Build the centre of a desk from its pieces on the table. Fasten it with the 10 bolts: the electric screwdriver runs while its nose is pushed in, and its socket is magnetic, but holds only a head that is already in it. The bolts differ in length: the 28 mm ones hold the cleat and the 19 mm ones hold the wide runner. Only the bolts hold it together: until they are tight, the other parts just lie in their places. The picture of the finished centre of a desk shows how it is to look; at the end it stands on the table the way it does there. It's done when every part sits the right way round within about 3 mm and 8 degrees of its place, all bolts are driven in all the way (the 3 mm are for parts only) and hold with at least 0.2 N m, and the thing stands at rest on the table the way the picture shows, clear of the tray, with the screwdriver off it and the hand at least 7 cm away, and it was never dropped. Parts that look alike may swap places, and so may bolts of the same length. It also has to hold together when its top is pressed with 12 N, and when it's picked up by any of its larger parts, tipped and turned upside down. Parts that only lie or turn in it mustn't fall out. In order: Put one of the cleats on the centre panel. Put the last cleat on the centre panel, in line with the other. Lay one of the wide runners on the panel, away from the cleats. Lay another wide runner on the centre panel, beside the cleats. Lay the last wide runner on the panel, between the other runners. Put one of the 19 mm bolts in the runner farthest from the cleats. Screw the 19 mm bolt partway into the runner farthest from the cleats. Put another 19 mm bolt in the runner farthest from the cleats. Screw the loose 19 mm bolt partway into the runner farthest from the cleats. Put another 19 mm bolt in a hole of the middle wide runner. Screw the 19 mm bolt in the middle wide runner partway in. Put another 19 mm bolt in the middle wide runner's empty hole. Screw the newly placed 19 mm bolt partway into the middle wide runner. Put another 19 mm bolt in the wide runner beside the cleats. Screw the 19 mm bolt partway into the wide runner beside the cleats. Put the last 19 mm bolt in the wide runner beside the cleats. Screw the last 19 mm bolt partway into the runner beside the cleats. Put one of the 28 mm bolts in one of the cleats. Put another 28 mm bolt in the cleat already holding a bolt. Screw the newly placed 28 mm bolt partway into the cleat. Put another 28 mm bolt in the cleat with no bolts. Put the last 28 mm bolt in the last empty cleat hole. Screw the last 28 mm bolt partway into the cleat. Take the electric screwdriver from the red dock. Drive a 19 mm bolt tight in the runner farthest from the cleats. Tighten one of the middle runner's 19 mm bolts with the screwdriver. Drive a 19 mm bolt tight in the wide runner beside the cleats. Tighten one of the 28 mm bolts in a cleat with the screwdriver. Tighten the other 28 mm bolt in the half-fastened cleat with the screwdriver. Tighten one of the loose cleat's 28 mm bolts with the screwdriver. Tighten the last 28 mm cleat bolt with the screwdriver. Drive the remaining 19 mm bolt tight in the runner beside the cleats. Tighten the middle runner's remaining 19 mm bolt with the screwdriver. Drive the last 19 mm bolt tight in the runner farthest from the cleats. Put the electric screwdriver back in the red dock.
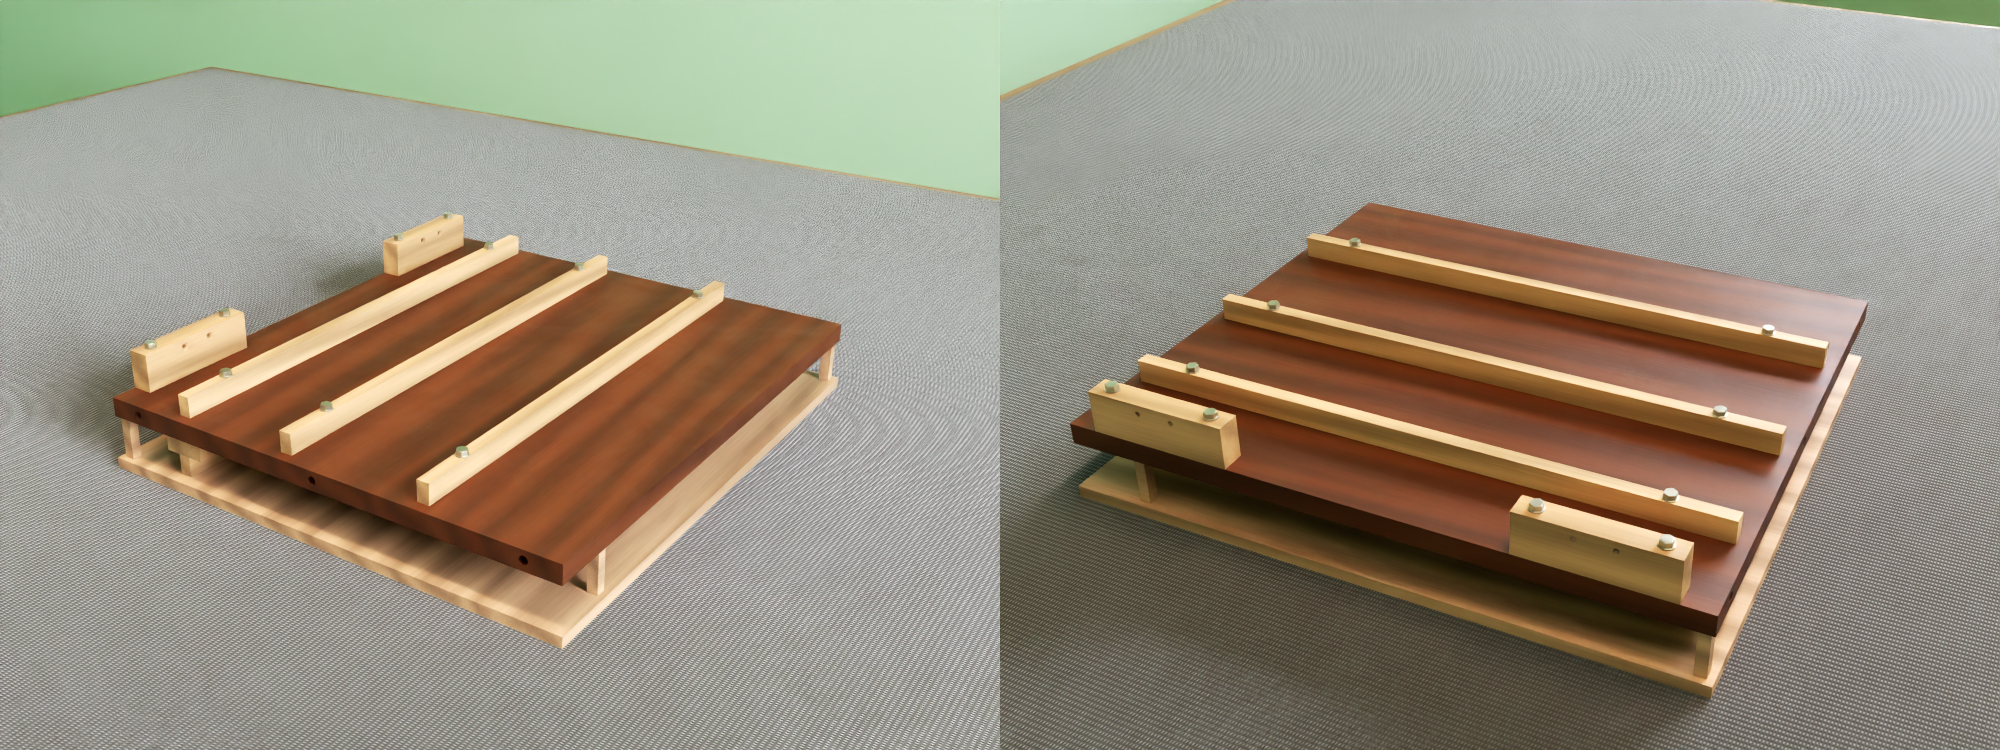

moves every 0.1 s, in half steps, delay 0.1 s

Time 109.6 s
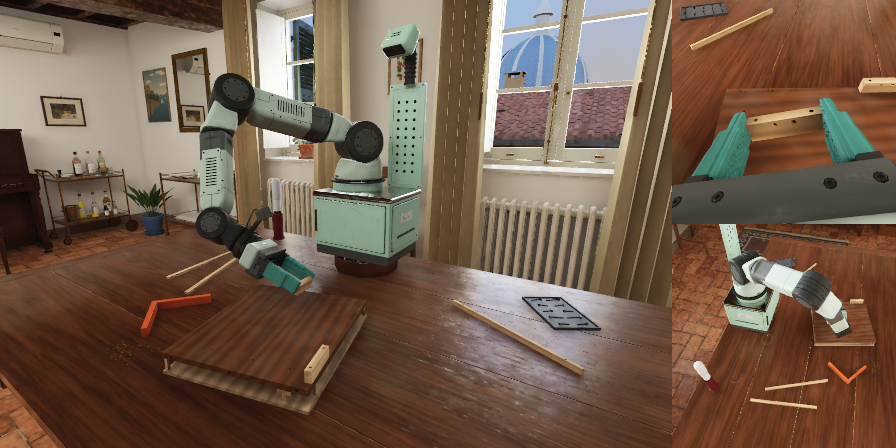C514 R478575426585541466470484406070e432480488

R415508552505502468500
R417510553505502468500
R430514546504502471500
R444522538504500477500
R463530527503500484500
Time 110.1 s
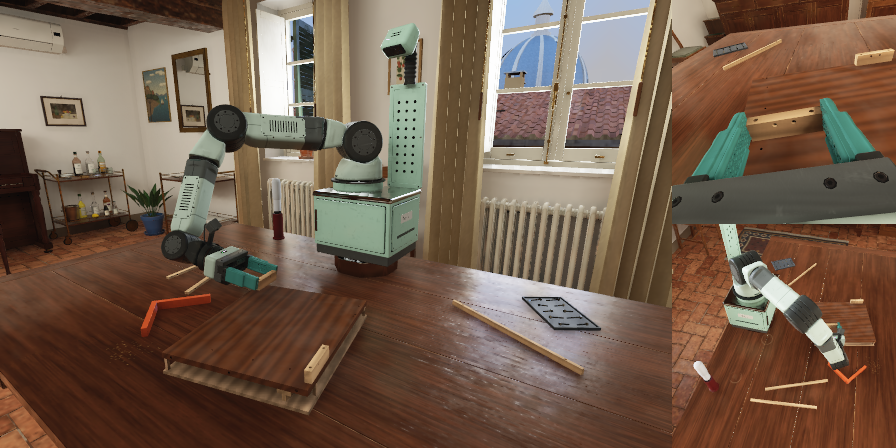C514 R456578440592517465465498406070e425497498

R482532513501500491500
R491528505
R498522501
R499516498
R501508497
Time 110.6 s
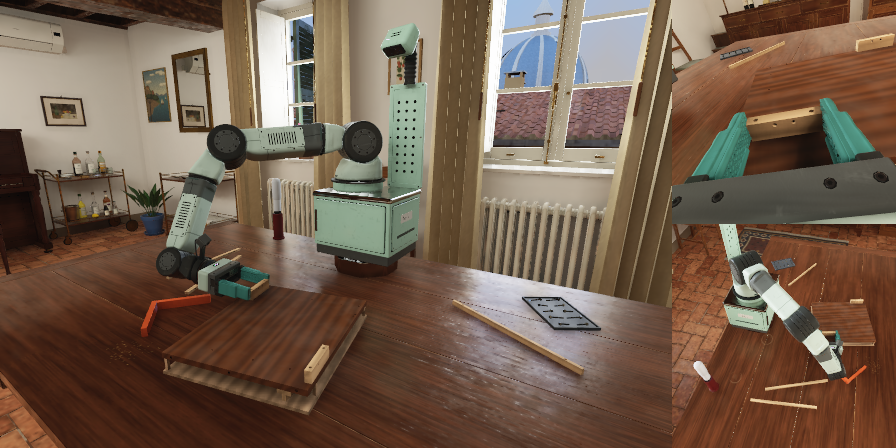C514 R452585443593512466466500406070e424509499

R500504500
R500504500
hold
R500502500
hold
hold
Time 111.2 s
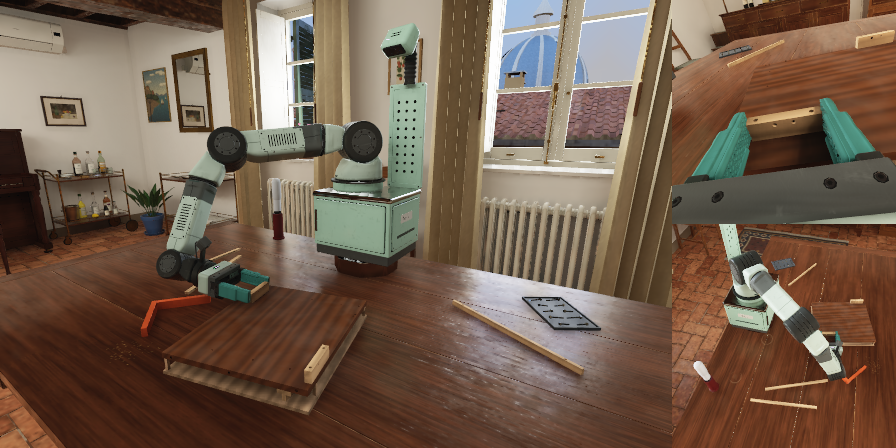C514 R452587443593512466465500406070e424510498

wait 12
R500502500
hold
hold
hold
hold
hold
hold
R500500500500500500514
hold
hold
hold
